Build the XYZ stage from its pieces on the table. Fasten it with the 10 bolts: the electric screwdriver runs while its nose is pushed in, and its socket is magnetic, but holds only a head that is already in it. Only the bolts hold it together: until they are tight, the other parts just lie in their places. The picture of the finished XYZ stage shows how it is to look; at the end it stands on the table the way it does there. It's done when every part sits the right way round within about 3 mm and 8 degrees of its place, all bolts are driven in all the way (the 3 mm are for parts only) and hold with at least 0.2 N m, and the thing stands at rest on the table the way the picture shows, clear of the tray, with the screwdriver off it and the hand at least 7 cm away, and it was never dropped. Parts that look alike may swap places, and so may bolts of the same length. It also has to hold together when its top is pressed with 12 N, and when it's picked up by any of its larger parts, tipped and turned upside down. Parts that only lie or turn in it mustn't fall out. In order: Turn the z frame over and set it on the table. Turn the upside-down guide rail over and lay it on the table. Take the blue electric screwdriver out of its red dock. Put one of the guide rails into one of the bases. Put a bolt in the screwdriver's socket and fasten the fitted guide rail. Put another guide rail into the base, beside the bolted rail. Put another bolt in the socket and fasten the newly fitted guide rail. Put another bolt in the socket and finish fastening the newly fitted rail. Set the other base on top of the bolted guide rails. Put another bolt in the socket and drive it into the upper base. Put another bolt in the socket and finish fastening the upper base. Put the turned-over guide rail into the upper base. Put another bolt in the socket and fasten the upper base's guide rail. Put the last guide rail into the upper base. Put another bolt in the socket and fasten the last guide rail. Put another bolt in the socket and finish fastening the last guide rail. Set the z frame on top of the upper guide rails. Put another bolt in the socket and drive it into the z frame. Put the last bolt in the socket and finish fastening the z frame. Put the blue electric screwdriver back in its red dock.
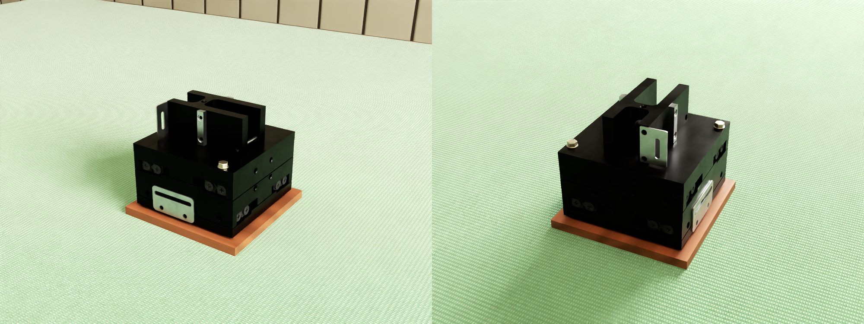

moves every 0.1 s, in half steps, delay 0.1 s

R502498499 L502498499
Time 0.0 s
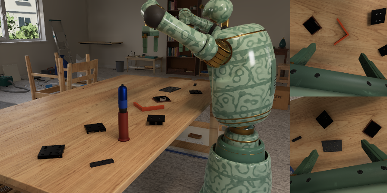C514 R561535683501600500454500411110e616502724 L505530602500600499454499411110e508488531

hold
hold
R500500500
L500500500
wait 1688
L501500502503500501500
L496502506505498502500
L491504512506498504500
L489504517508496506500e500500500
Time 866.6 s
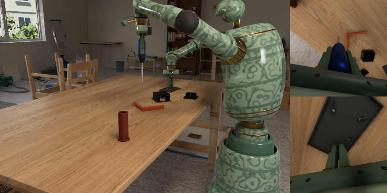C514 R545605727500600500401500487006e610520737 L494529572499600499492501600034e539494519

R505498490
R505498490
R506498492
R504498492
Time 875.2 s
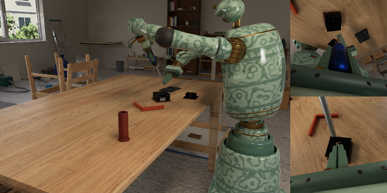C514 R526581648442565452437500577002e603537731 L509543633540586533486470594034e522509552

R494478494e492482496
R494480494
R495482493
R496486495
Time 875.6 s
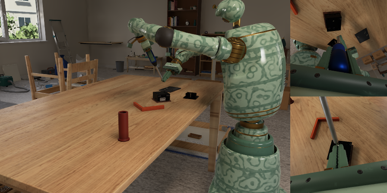C514 R525576646441565452437500577002e601534730 L509543633540585533486470594034e522509552

R494484494499500503500
R495484493
R496486495
R497488497
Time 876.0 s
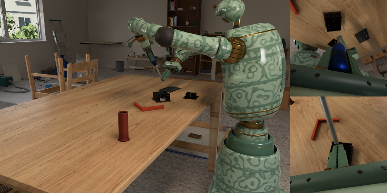C514 R524575646442566452437501578002e600533729 L509542633539586533486470594034e522508552

R497490499499498503490
R499492498
R500496500499500503500
R503500501499500503505
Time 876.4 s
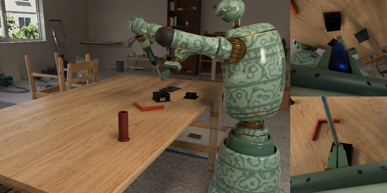C514 R524575646442566452436501577001e600533729 L509542633539586534486469594034e522508552

R503500501
R503500501
hold
hold
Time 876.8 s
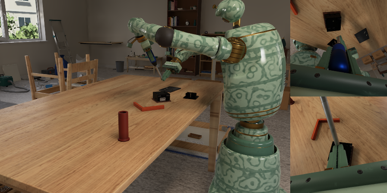C514 R524575646442565452436501577001e601533729 L509543633539585534486469594034e522509552

hold
hold
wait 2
L502498499499500498500
hold
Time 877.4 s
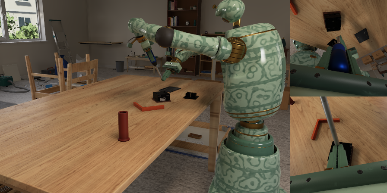C514 R524575646442565451436501577001e601534730 L509543633539585534486469594034e522509552

hold
hold
hold
hold
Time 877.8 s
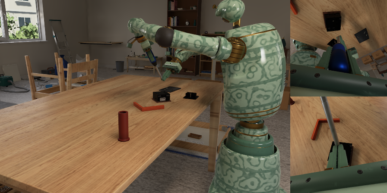C514 R525575646442565451436501577001e601534730 L509543633540585534486469594034e522509552

R499496498
R499494498
R499492496
R497488497
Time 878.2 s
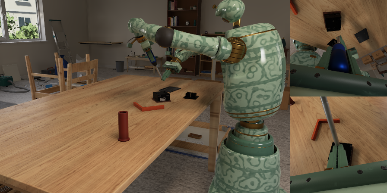C514 R524575646442565451436501577001e601533729 L509543633540585534486469594034e522509552

R496488495
hold
R499490496
hold
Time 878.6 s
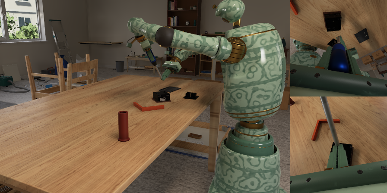C514 R524574645442566452437501577001e600533729 L509542633540585534486469594034e522508552

R499494498
R502498499 L504504501
R504502501 L504502501
R504502501
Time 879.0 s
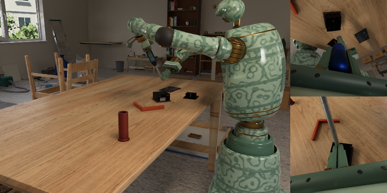C514 R524575646442566452437501577001e600533729 L509542633540585534486469594034e522508552

L504500501
R502500499
hold
hold
hold
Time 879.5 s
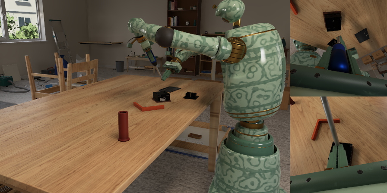C514 R525575646442565451436500577001e601534729 L509543633540585533486470594034e522509552

hold
hold
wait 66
R502500499500500500514
R502500499500500500511
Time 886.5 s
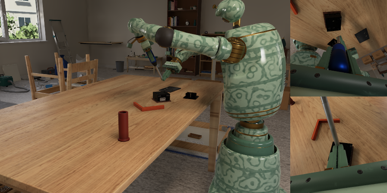C514 R525575646442565451436501577001e601534729 L509543633540585533486470594034e522509552

hold
hold
hold
R505496502
R509490507
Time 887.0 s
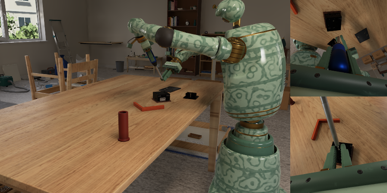C514 R525575646442565451436501577012e601534729 L509543633540585533486470594034e522509552

R515484512
R519482517497504497503
R519482525492512490500e521484518
R518488532486522479495 L503496501501500502500
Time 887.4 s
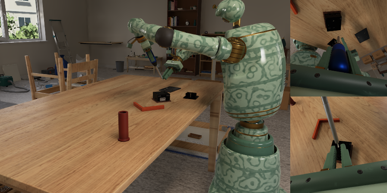C514 R527573648442565452437502578015e603532732 L509543633540585533486470594034e522509552

R511498538480534467500 L508498504498500505500
R506506542472546457500 L513500506494500508500
R504512547468558450500 L522504514489500512500
R503516550466566446500 L530506519483500519500
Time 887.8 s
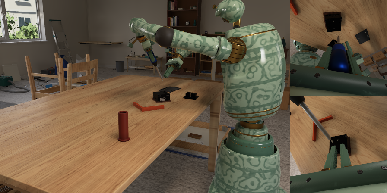C514 R529572656446571455460525588010e607531735 L510543634537587532487471595034e522508553

R501516551469568447500 L540508522479500524500
R500516553471572449500e500496500 L545508525478500527500e510462535
R502514552474574450500 L547508524478500527500
R502512554475576452500 L545508525478500527500
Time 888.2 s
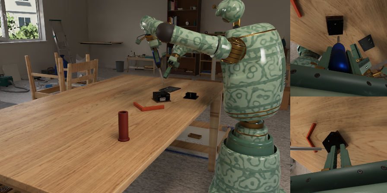C514 R529576666455581462519550584010e608533735 L517546638522596519491483598034e523502558

R502514554477578453500 L540510524480500526500
R500514555480580456500 L535512522483500523500
R502512552484580459500 L526518514488500515500
R503512552486582460500 L518520509493500509500
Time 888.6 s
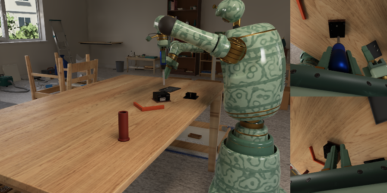C514 R529579678465589471575545548010e608532735 L526548643504600504492496600034e526496569

R502512552489584462500 L510522503
R501512551489586463500 L504518501
R501512551492586467500 L502512499500500500500
R503512550495586468500e487488492 L500506500
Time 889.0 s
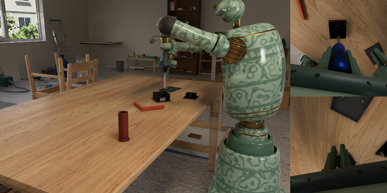C514 R529581689476595480597522490010e607532734 L528553645500600501493499600034e526497572

R503512550498588471500
R503512550501590472500
R503514552504590475500
R503516552505586477500
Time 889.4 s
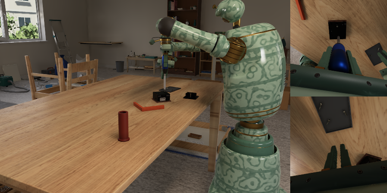C514 R530584700488599490574502433010e604530732 L528555645500600501493499600034e525497572

R505518543507574483500
R504522535508562487500
R502526523507542491500
R501528515504526494500
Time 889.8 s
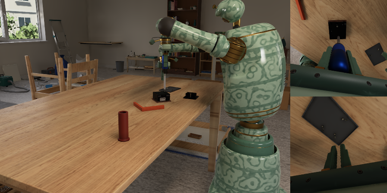C514 R530588709498600498527498404010e601531730 L528554645500600501493499600034e525497572

R503522508
R501512504
R503506501
hold
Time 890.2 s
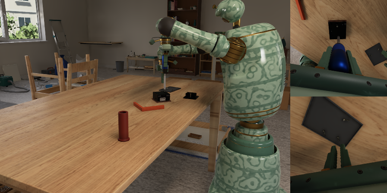C514 R530593711501600500516499401010e600533729 L528554645500600501493499600034e525497572

hold
hold
hold
hold
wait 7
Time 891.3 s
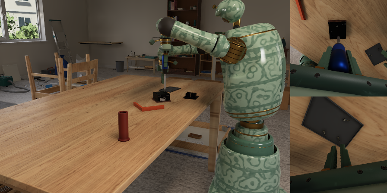C514 R530594711501600500516500401010e600533729 L528554645500600501493499600034e525497572

hold
hold
hold
hold
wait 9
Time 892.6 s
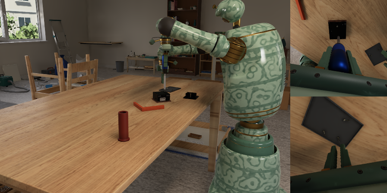C514 R530594711501600500516500401010e600533729 L528554645500600501493499600034e525497572

hold
hold
hold
hold
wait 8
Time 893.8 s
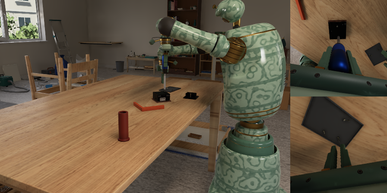C514 R530594711501600500516500401010e600533729 L528554645500600501493499600034e525497572

hold
hold
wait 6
L501498497
L500498494
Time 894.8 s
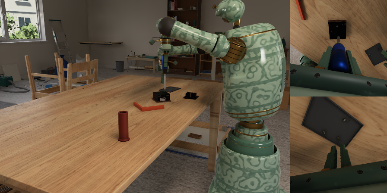C514 R530594711501600500516500401010e600533729 L528554645500600501493499600034e525497572

L499496492
L499496492
hold
hold
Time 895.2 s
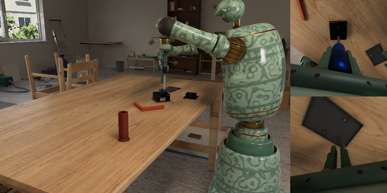C514 R530594711501600500516500401010e600533729 L527554643500600501492499600034e525497571

hold
hold
hold
hold
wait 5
